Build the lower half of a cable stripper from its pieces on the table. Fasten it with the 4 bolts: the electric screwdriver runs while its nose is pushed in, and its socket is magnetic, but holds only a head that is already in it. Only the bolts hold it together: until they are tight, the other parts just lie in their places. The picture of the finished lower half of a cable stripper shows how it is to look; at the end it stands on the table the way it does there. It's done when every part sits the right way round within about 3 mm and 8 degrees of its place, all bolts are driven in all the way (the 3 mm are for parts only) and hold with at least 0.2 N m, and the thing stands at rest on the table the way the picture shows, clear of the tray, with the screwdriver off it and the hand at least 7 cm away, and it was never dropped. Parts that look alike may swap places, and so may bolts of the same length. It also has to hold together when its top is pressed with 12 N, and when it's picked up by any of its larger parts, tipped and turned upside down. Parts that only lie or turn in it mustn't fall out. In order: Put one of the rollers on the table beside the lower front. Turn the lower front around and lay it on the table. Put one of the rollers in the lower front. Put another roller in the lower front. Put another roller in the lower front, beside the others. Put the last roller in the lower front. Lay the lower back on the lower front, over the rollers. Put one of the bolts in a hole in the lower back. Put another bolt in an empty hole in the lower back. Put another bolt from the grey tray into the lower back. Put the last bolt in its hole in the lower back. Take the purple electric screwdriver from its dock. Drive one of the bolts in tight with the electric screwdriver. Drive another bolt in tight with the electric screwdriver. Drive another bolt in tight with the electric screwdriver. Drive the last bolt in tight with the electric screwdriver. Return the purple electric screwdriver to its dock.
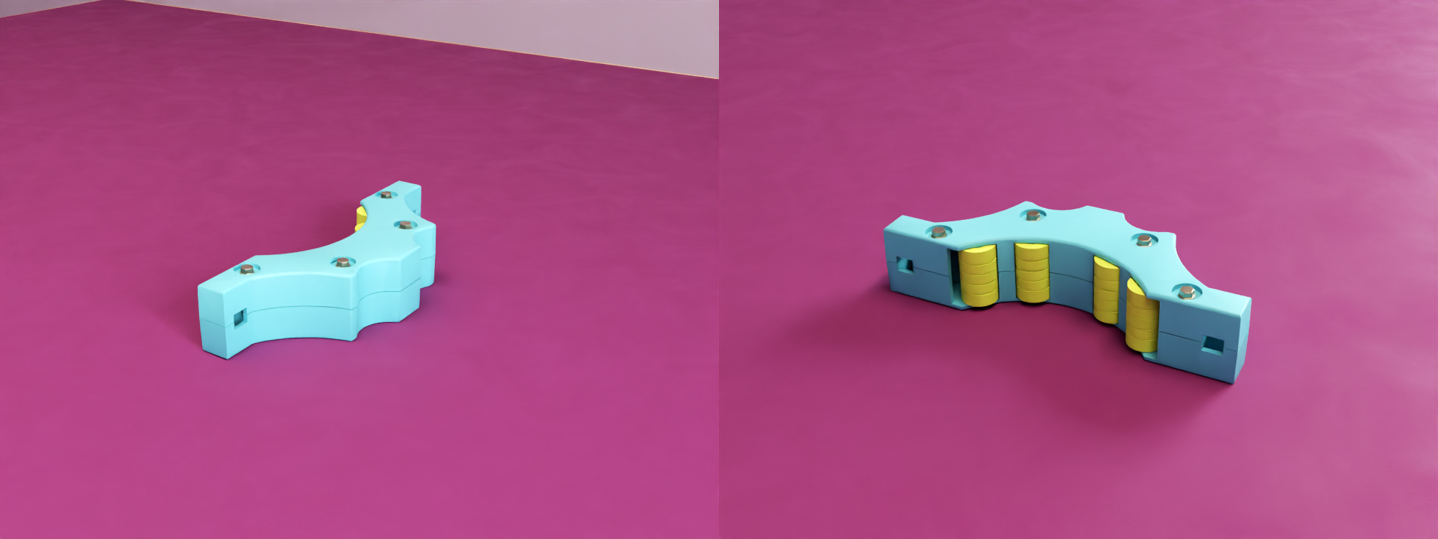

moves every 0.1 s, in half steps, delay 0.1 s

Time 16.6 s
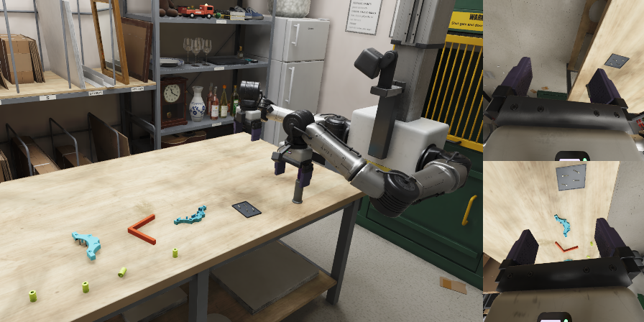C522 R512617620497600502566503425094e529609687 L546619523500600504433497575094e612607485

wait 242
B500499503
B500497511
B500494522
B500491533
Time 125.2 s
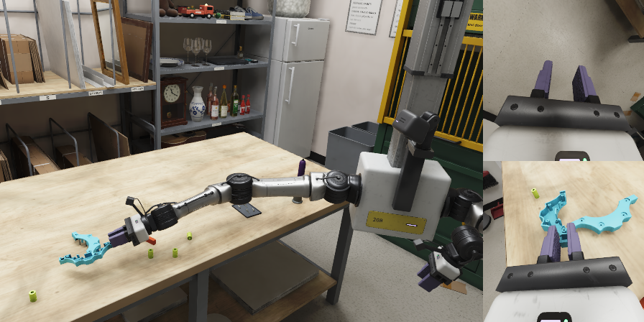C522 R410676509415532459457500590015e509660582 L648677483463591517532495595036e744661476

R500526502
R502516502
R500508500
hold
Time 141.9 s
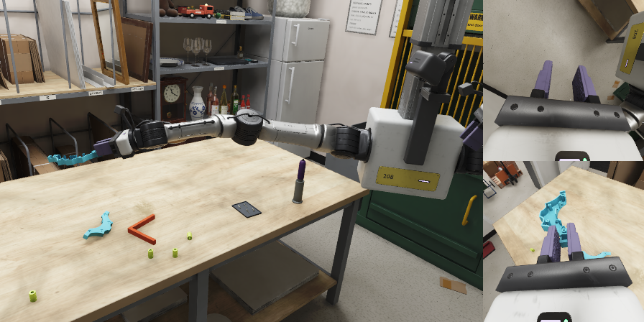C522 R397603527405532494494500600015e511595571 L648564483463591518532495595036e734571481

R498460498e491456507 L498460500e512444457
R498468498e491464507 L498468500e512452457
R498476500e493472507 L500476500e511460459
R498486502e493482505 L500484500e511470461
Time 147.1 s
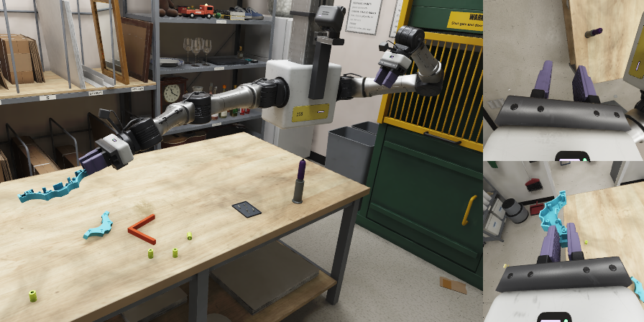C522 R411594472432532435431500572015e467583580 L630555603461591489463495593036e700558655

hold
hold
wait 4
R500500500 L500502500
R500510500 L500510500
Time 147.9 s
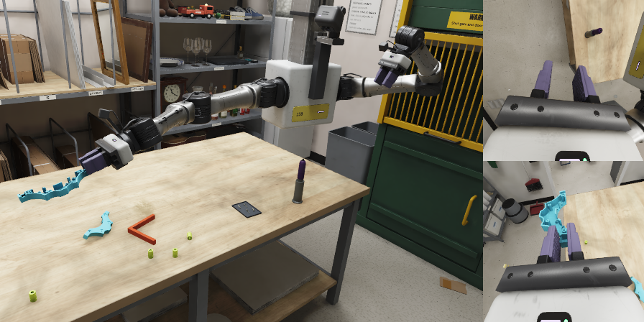C522 R411594472432532435431500572015e467583580 L630555603461591489463495593036e700558655

R500524500e500524500 L500522500e500524500
R500538500e500542500 L500538500e498540500
R500550502e498554502 L502550500e498552500
R500556502e498558502 L502556500e500558502
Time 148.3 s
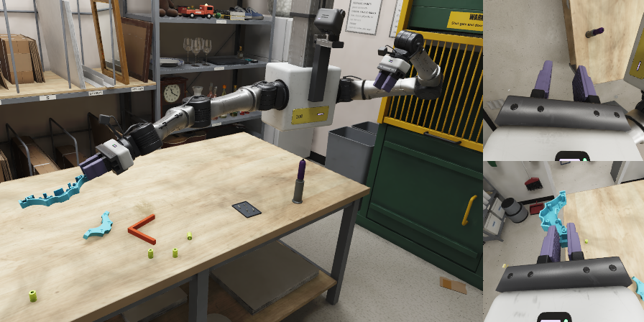C522 R411599472432532435431500572015e467588580 L630560603461591489463495593036e700563654

R500560500e500562500 L500562500e498562502
R502562498e500564500 L500562500e498564502
R500558500e500560500 L500558500e496560503
R500552500e498552500 L500552500e494554503
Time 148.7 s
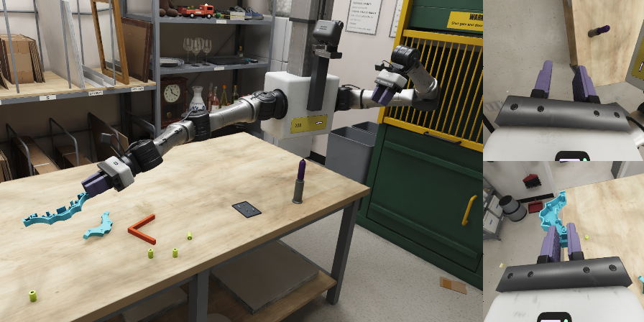C522 R411612472432532435431500572015e467601580 L630573603461591489463495593036e701576654

R500540498e498540500 L500540500e493542505
R500524498 L500526500e493528505
R500510500
R500502500
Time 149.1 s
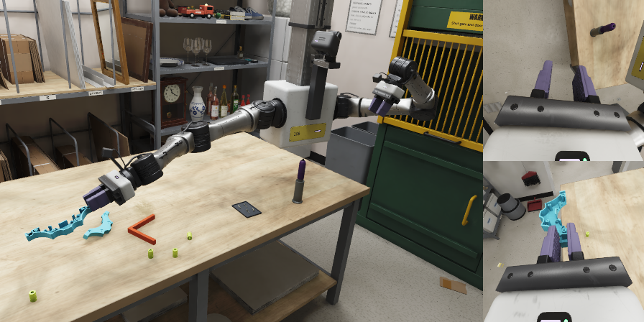C522 R411621472432532435431500572015e467611580 L630582603461591489463495593036e701585654

hold
hold
L500502500
hold
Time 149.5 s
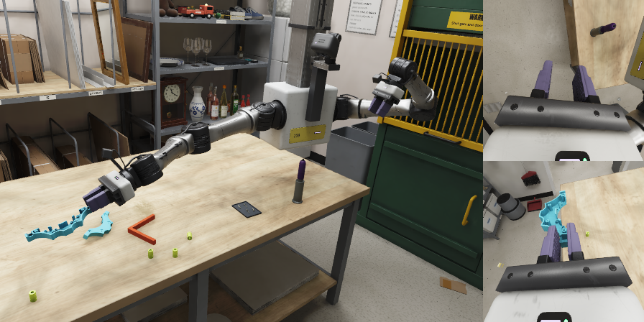C522 R411621472432532435431500572015e467611580 L630582603461591489463495593036e701585654

R491498505
R480492514498498502500
R460490525495498505500
R443492535493498507500
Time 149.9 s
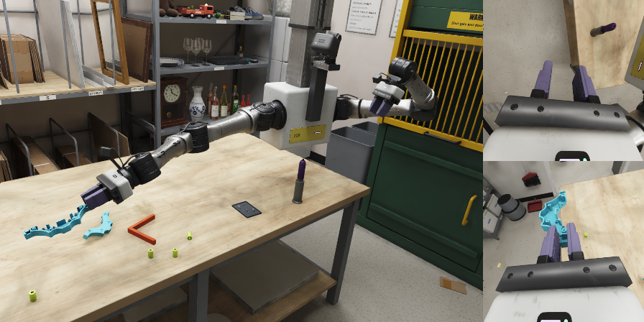C522 R408620474432531434430500572015e465611582 L630582603461591489463495593036e701585654

R445494533493496507500
R459500525495496505500
R474502513496498503500
hold
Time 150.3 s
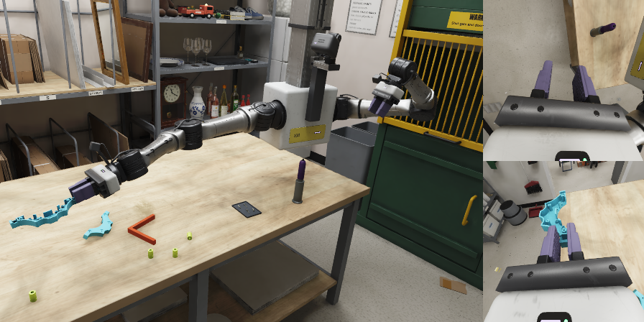C522 R397620481432525431429500570015e459611588 L630582603461591489463495593036e701585654

hold
hold
hold
R500502500 L500502500
R500510500 L500510500
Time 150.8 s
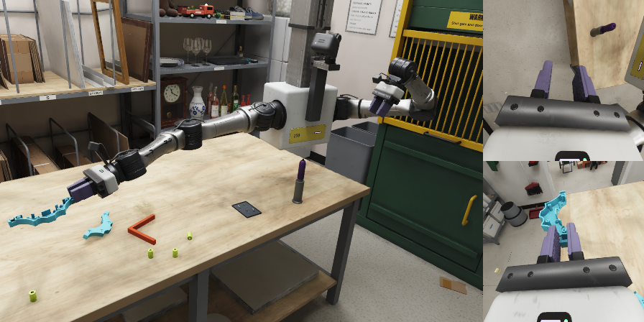C522 R397620481432524431429500570015e459611588 L630582603461591489463495593036e701585654

R500522500e500520500 L500520500e500522500
R500532500e500536500 L500532500
R500540500e500546500 L500542500
R500548500e500550502 L500548500e500548500
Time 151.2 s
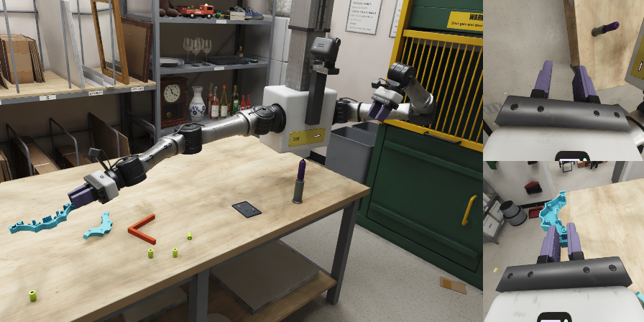C522 R397625481432524431429500570015e459615588 L630588603461591489463495593036e701590654

R500558500e500558502 L500556500e500556500
R500564500e500566500 L500564500e500564502
R500568500e498570500 L500570500e498570502
R500570500e498570502 L500570500e496572501
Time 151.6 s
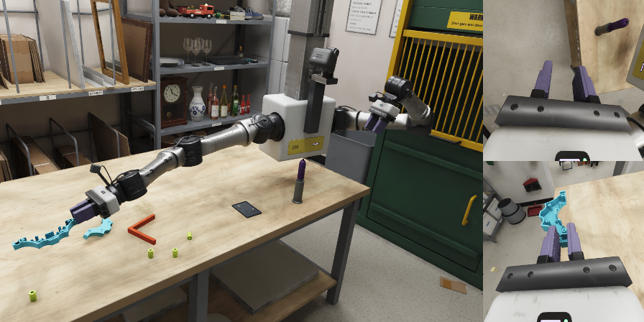C522 R397639481432524431429500570015e459627588 L630601603461591489463495593036e701602654

R500570500e496572501 L500570500e496572503
R500570500e496572501 L500570500e493572505
R498566500e494568501 L500566500e491570507
R498560498e492564501 L500560502e491562509
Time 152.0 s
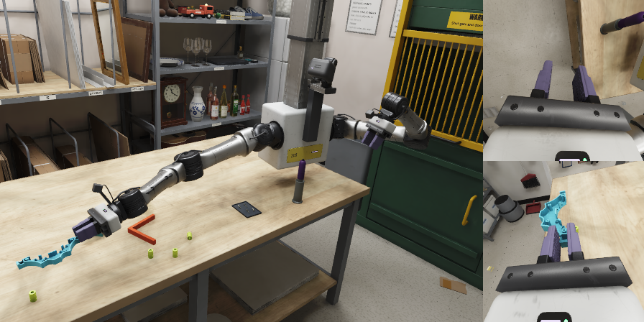C522 R397654481432524431429500570015e460643588 L630617603461591489463495593036e702617653

R498554498e492558501 L498554500e491556509
R498546498e490550503 L500546498e489548509
R500536498e488540502 L500536500e489540509
R498524498e488530502 L500526500e489528511
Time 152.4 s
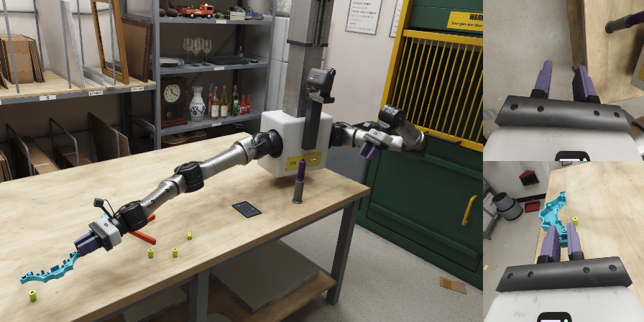C522 R397665481432524431429500570015e460655588 L630628603461591489463495593036e702629653

R498514498e490518503 L500514500e489516509
Le491506509
Re494500501
hold
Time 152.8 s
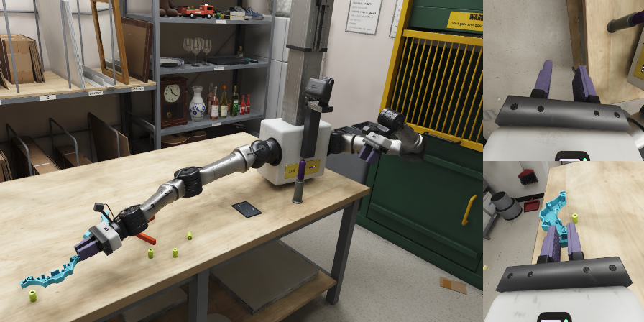C522 R397668481432524431429500570015e459660588 L630630603461591489463495593036e701633654

hold
hold
hold
L500502500
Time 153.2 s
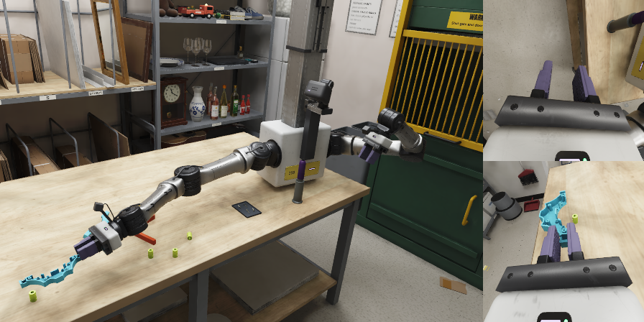C522 R397668481432524431429500570015e459658588 L630630603461591489463495593036e701634654

hold
R500500500
hold
hold
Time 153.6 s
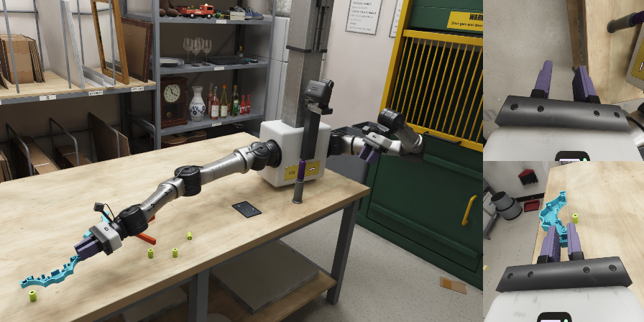C522 R397668481432524431429500570015e459658588 L630630603461591489463495593036e701634654

hold
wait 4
R500504500
R500512500
R498522500
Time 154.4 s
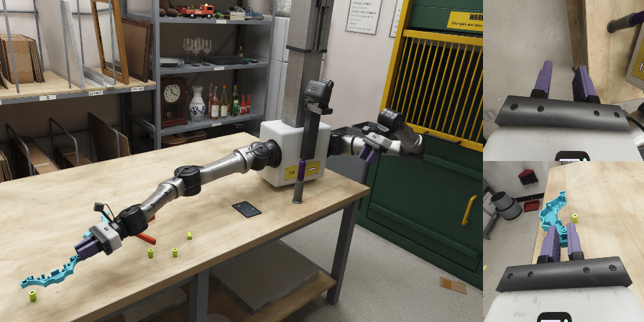C522 R397668481432524431429500570015e459659588 L630630603461591489463495593036e701634654

R498530498
R498538498
R498544498
R498548498
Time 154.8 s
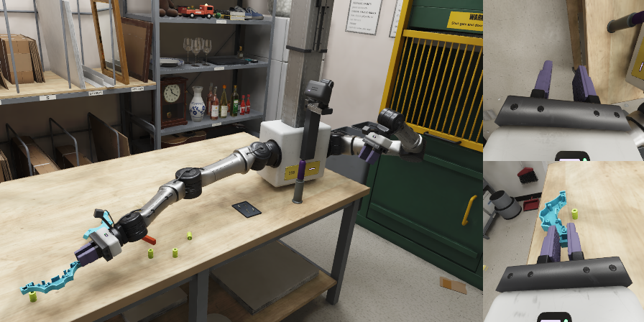C522 R396674481432524431429500570015e460661587 L630630603461591489463495593036e701634654

R498546498
R498538498
R500530498
R502520498
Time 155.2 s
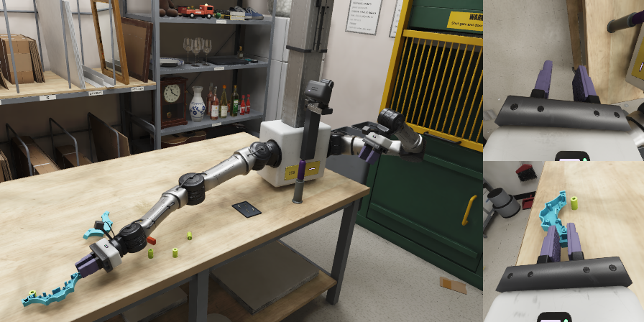C522 R396684480432524431429500570015e464665584 L630630603461591489463495593036e701634654

R500510500
R498504502
R498500502500502502500
R496500503
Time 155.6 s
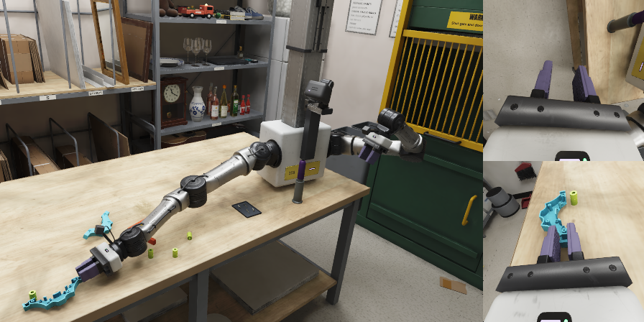C522 R396687480432524431429500570015e465667583 L630630603461591489463495593036e701634654

R495500505500504500500
R493500507
R493500507500504500500
R489500511500506500500
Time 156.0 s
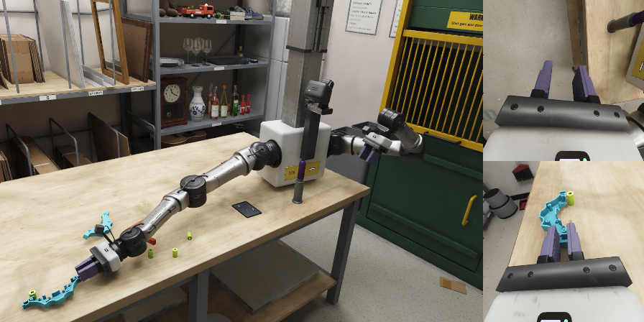C522 R395687481430524433431500572015e465667583 L630630603461591489463495593036e701634654

R486500512500508500500
R484500518500510500500
R481500520500512500500
R477500523500514500500
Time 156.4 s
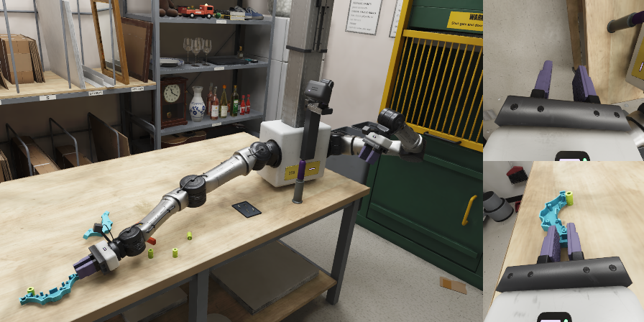C522 R392687484426524437435500576015e464667584 L630630603461591489463495593036e701634654

R477500525500516500500
R476498529500518500500
R476498533500520500500
R477498535500520500500
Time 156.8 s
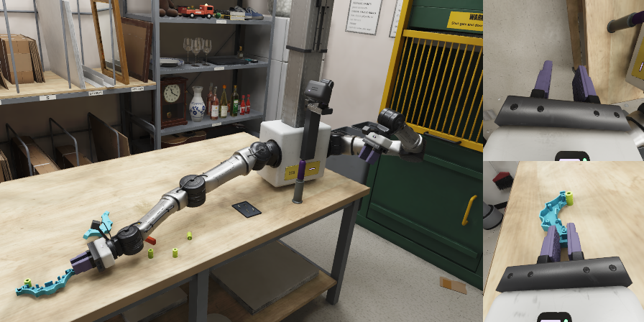C522 R387687489420524446444500583015e464667584 L630630603461591489463495593036e701634654

R479500538500520500500
R481500538500520500500
R479498538500520500500
R479500538500520500500
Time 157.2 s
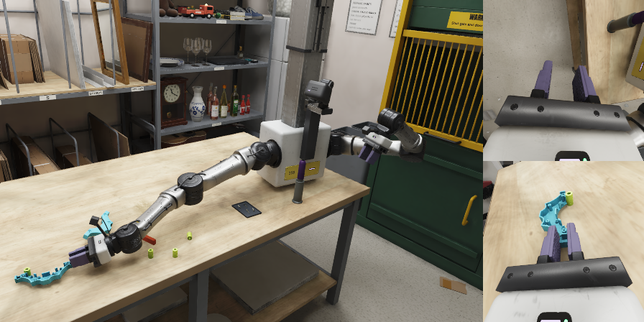C522 R382687497412524458457500590015e461666586 L630630603461591489463495593036e701634654

R481500536500522500500
R483500536500522500500
R485502536500522500500
R485500540500522500500
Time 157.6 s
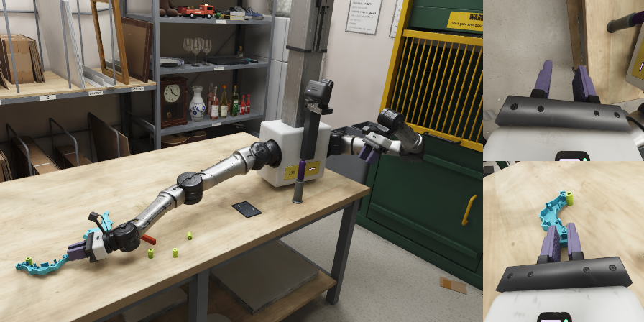C522 R377687504407524473472500596015e461666587 L630630603461591489463495593036e701634654

R489500539500522500500
R491498539500522500500
R493498537500522500500
R493498537500522500500
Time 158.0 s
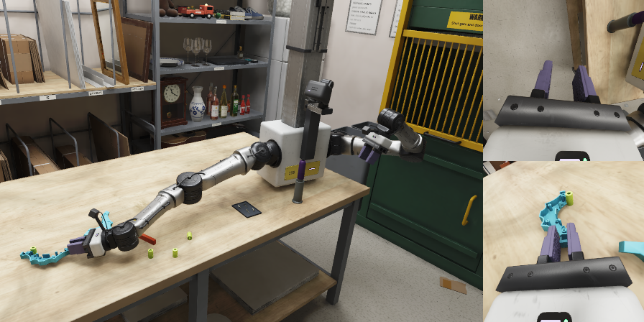C522 R374687512404524488488500599015e460666587 L630630603461591489463495593036e701634654

R495500538500522500500
R497502536502520500500
R500500532502518500500
R501500526500516500500
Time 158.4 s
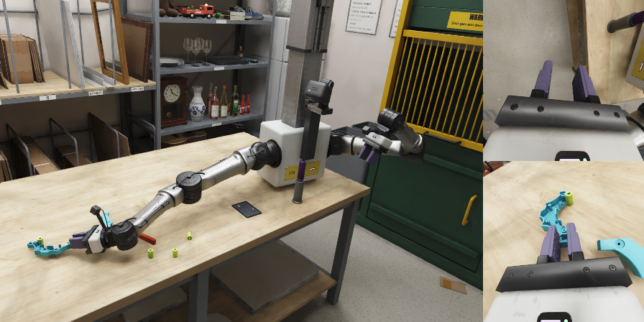C522 R373687520403524504504500600015e460666588 L630630603461591489463495593036e701634654

R501498520500514500500
R504500513500510500500
R503500508500506502500
R501502506500504502500
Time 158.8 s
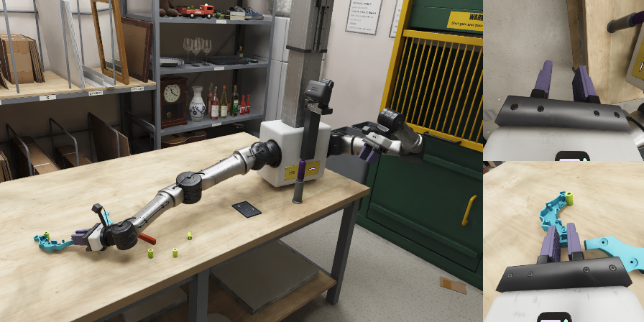C522 R373687524404525514514499599015e460666588 L630630603461591489463495593036e701634654

R501500504
R500498498500498500500
R499496492500494500500
R498484484500490500500
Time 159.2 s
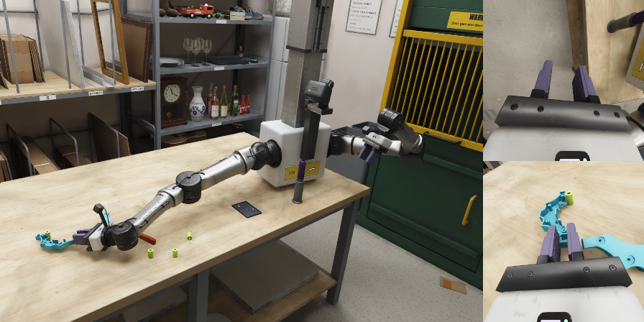C522 R373687525404524515515500599015e460665588 L630630603461591489463495593036e701634654

R497470475500488500500
R497458475500486500500
R497454477500486500500
R496460485500490500500
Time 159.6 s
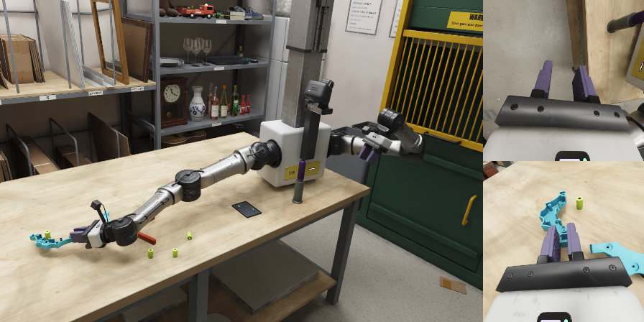C522 R373681521403524507507500600015e458663589 L630630603461591489463495593036e701634654

R497472492500494500500
R499484496
hold
hold
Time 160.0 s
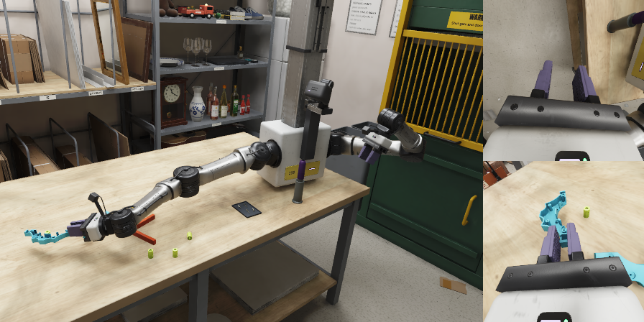C522 R372674519403524502502499600015e457660590 L630630603461591489463495593036e701634654

hold
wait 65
R502498498
R502494498
R500490500
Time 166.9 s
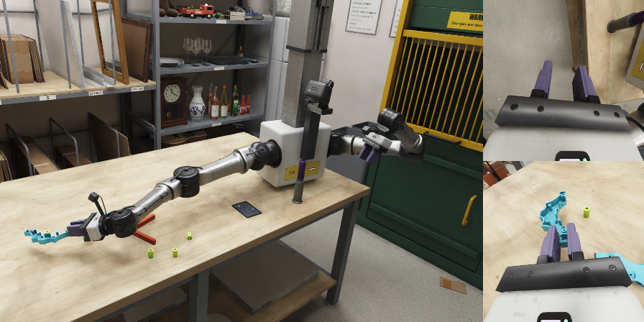C522 R373674519403524502502499600015e457660590 L630630603461591489463495593036e701634654

R500490500
R500492498
hold
hold
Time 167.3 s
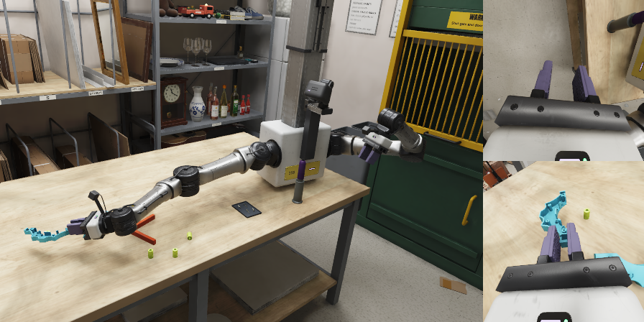C522 R373672518403524502502499600015e457660590 L630630603461591489463495593036e701634654

hold
hold
R498500500
B496499498
B486497495
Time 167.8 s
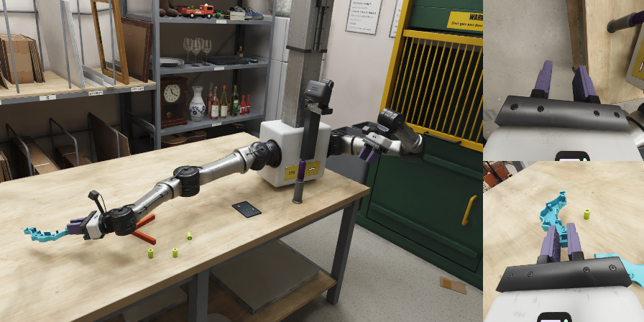C522 R373672518403524502502499600015e458660590 L630630603461591489463495593036e701634654

B473495490
B461493485
B452491481
B445489479
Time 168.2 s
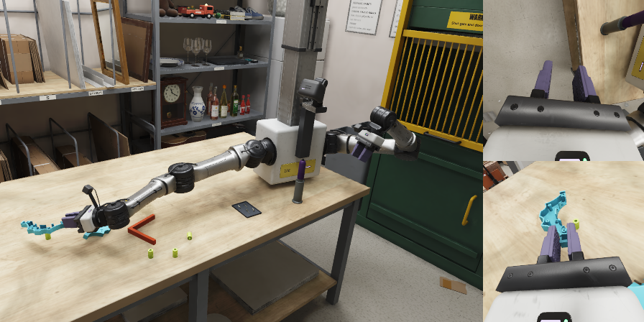C522 R362672531403524505505500600015e448660600 L621630609461591490465495594036e693634658

B440487478
B438485477
B440484477
B445485478
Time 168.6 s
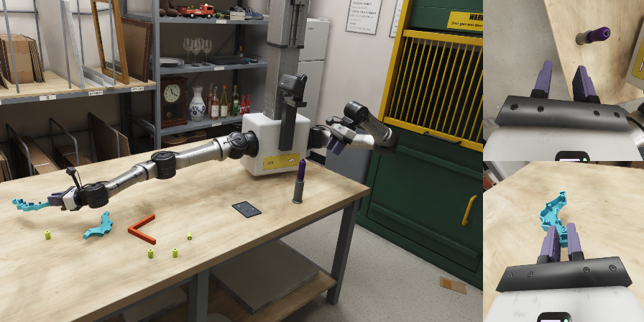C522 R334673566404524511511499599015e425660629 L598630626460591493472495596036e673634670

B451486480
B460487484
B470490488
L503498494 B481494493
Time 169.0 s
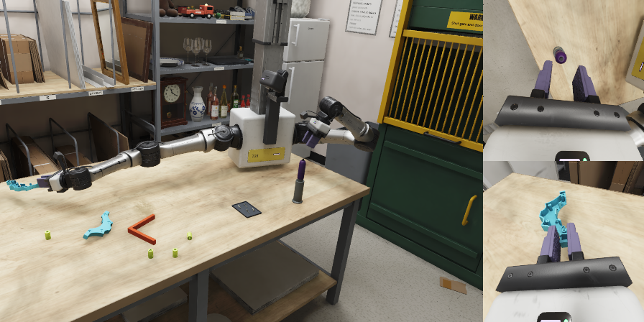C522 R309672597404524517517499599015e405660653 L577631641460591496478495597036e655634679

hold
hold
hold
hold
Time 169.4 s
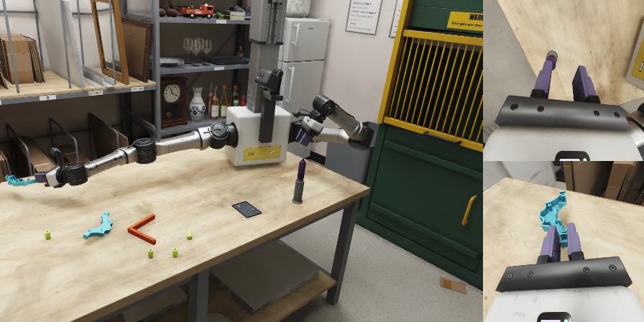C522 R304672603405524518518499598015e401660659 L572631644459591496479495598036e651634682

hold
hold
hold
hold
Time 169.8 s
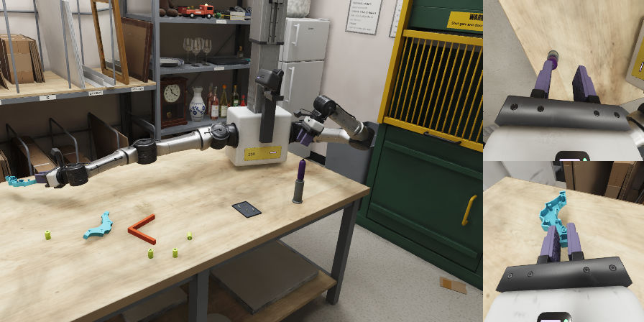C522 R305672603405524518518499598015e401660659 L573630644459591496479495598036e651634682

hold
hold
hold
R505498495500492500500
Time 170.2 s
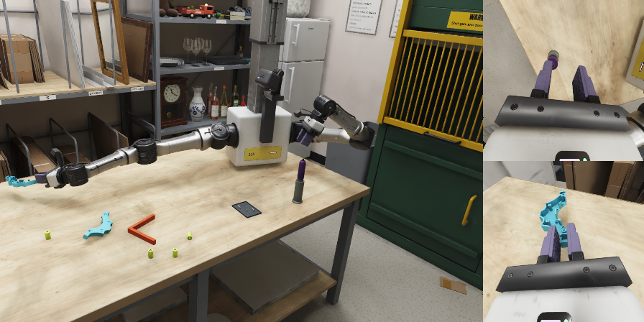C522 R305672603405524518518499598015e401660659 L573630644459591496479495598036e651634682

R516498484500482500500
R530496470500468502500
R546498455500454500500
R562500443500440498500
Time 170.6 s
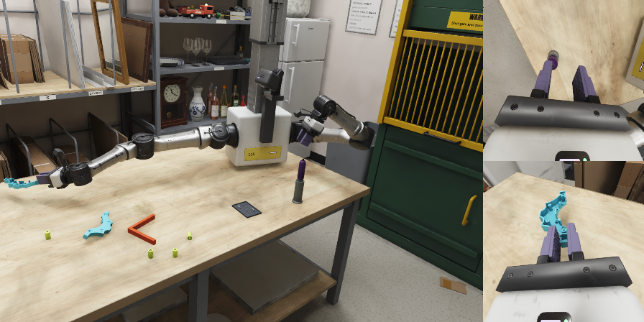C522 R309672599403523505505500600015e396655668 L573630644459591496479495598036e651634682

R578502429500428498500
R589504421500422498500
R596504413498420500500
R596502413498422500500
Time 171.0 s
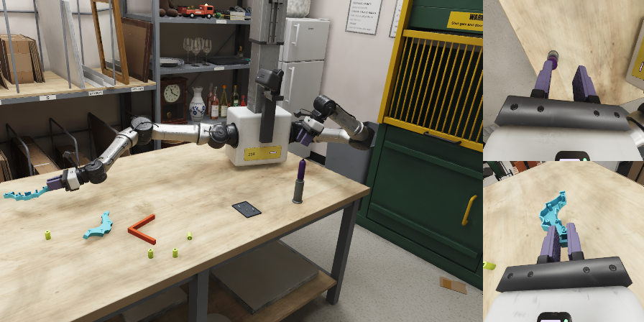C522 R326672586412524458457499590015e391642680 L573630644459591496479495598036e651634682

R594500415500422500500e496502514
R589502423500426500500
R583508432500432500500
R567516448500446500500
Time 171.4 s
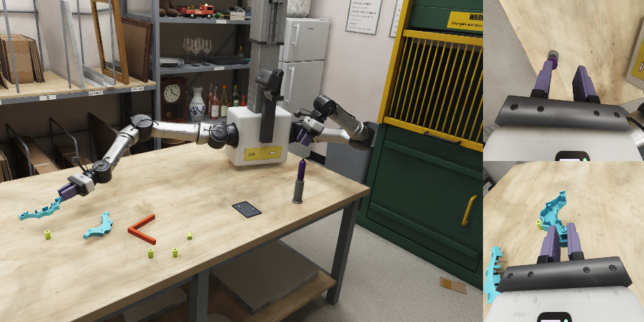C522 R347673571448524418415500553015e391641683 L573630644459591496479495598036e651634682

R549520462500460500500
R531520476500476500500
R513516490500490500500
R504512499
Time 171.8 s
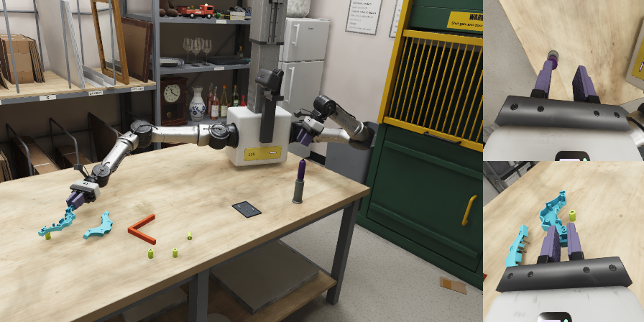C522 R358677563476524406403500525015e391648681 L573630644459591496479495598036e651634682

hold
R500500500
hold
hold
